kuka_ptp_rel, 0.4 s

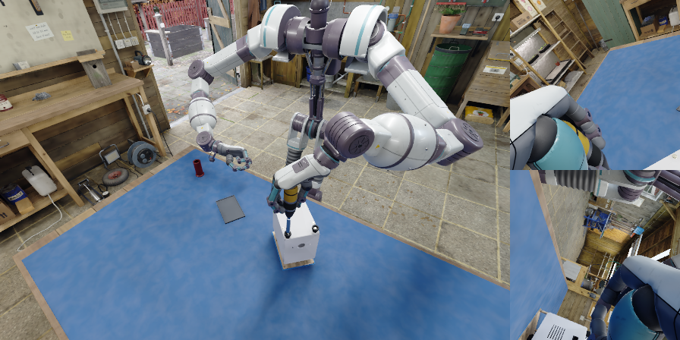R joints 46 62 -79 105 -19 48 -20, 462 -100 149, 52 83 -20, -84 54 5, 0, tips 25 50 133, 28 65 134, 9 55 81. L joints 50 52 -34 106 70 -71 -6, 677 262 334, 4 -2 -100, -75 66 -4, 26, tips 22 -33 153, 33 -76 154, 9 -82 154. Torso joints 566. Base. Camera 1087 481 843, -60 -49 -64, -60 80 -5

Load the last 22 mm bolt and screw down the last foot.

R: GRIP(0.6)
L: PTP_REL {A1 -0.53, A2 0.12, A3 -0.03, A4 0.13, A5 -0.18, A6 0.44, A7 -0.06}
L: GRIP(10.2)
